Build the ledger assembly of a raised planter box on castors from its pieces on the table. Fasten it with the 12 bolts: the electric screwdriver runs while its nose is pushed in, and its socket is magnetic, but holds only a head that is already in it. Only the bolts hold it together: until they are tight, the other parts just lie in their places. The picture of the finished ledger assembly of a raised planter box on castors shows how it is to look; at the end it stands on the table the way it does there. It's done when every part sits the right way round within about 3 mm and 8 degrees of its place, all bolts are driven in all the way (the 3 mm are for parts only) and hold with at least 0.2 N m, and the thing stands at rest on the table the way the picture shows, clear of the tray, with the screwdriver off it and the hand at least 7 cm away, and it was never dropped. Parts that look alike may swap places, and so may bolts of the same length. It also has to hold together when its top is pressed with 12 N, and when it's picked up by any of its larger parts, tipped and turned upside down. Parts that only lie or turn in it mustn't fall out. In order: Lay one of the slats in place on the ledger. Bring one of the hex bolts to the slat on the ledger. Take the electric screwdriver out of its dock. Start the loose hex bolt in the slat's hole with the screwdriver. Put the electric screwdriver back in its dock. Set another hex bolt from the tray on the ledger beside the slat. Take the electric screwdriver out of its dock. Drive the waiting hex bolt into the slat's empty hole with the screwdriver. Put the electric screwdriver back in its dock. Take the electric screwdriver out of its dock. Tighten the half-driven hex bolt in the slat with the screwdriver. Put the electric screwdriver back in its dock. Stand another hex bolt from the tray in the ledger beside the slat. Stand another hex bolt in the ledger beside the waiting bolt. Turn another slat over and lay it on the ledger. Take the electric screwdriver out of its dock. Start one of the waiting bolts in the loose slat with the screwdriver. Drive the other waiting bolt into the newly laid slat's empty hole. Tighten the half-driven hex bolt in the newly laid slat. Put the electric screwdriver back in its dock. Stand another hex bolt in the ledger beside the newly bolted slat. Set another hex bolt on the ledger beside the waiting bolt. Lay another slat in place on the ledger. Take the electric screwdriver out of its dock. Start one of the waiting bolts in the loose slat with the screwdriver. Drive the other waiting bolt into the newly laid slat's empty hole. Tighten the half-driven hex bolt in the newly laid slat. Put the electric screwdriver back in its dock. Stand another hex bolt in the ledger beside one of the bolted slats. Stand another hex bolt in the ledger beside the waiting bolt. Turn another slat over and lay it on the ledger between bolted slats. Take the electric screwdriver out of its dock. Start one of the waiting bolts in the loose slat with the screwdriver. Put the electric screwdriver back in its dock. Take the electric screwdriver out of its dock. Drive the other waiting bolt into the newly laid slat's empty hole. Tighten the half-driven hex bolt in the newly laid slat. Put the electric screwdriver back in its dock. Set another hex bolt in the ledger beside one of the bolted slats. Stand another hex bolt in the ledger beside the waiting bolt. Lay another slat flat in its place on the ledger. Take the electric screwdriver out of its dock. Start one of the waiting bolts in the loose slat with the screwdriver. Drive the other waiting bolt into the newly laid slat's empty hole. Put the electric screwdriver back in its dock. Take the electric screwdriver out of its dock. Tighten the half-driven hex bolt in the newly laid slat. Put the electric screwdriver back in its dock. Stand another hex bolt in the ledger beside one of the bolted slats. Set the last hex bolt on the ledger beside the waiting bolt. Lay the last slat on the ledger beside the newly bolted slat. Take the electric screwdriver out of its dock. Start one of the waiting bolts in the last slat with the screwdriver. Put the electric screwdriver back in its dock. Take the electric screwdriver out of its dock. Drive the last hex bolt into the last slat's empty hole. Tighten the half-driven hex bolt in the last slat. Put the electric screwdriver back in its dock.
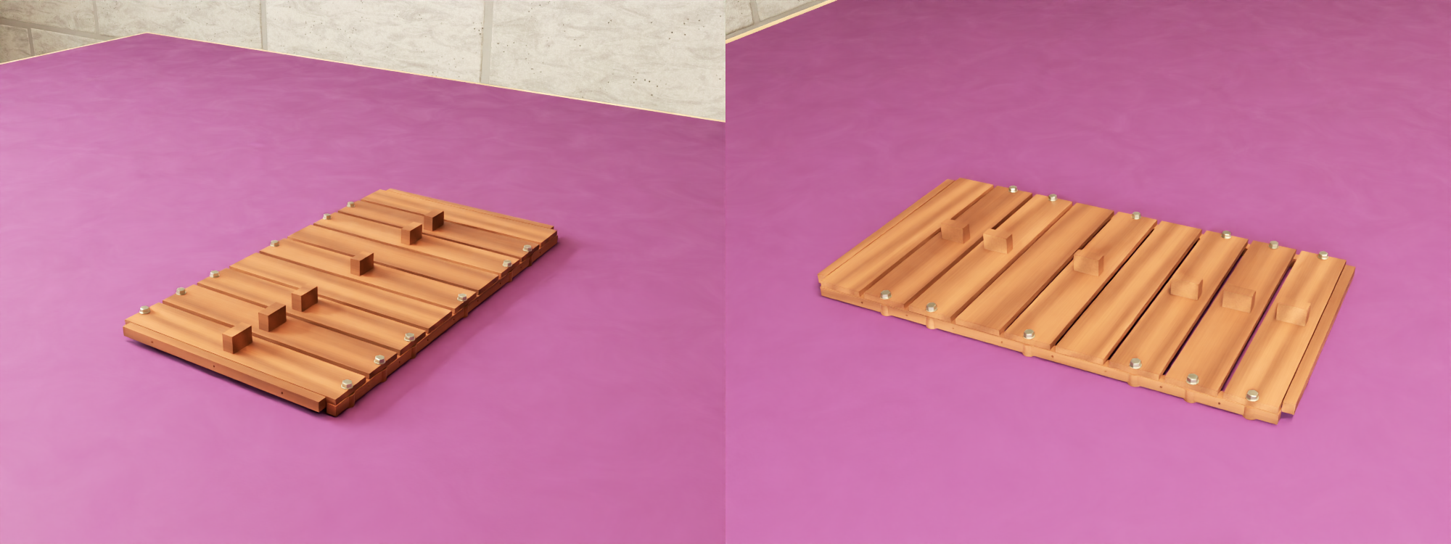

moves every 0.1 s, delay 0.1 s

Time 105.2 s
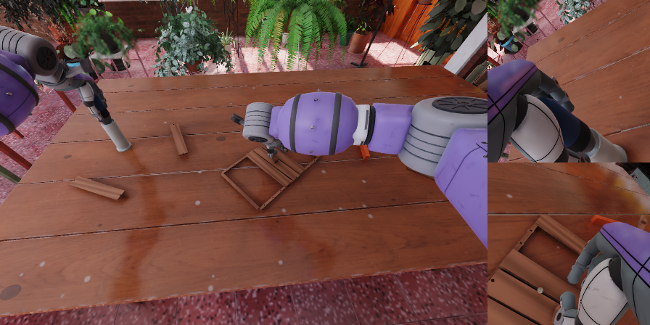C550 R530607358504600504573494568004t517533606i518561608m506543574r490540566e575541305 L397579374500600499535499406052t515487624i521420625m504420625r488419622e401541277 E495550

L500505499
L499505499
L499505499
L500505500
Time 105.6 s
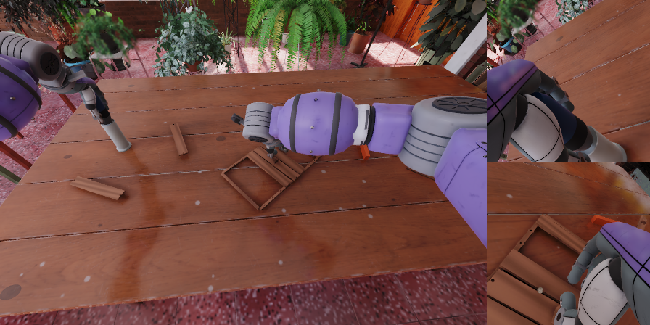C550 R530607358504600504573494568004t517533606i518561608m506543574r490540566e575541305 L397582374499600499534500406052t515487624i521420625m504420625r488419622e401542277 E495550

L500505500
L500505500
L500506500
L500500500
